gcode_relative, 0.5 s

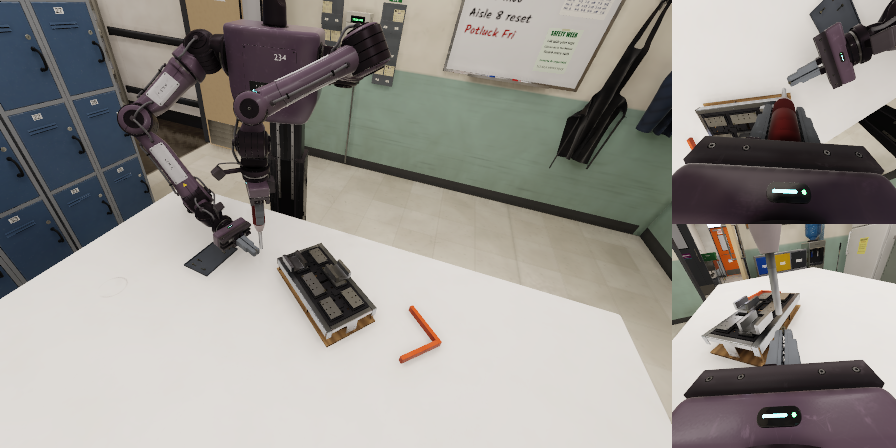R 474 20 103, 49 85 -17, 86 -50 -3, 2. L 486 47 248, 0 -1 -100, -91 -42 0, 33. Base. Camera 1137 272 753, -79 -2 -61, -9 99 9

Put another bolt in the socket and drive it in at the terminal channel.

T1 G91 G1 X6.7 Y11.3 Z0.5 A-0.3 B-1.0 C0.2 S0.4
T2 G91 G1 X0.1 Y0.4 Z-0.1 A0.0 B0.0 C0.0 S23.4
